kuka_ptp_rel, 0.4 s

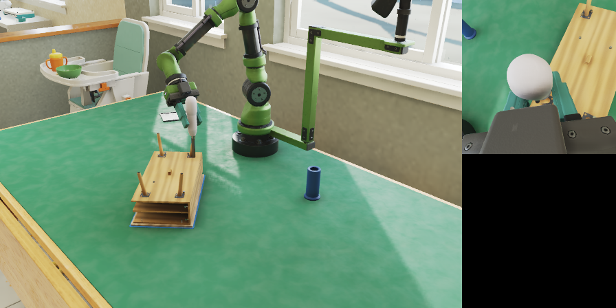R joints 30 4 10 126 24 82 -149, 314 47 197, 13 71 -70, 98 -18 0, 33. Camera 1105 1139 717, -59 -68 -42, -76 66 0

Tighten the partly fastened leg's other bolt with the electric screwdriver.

GRIP(0.0)
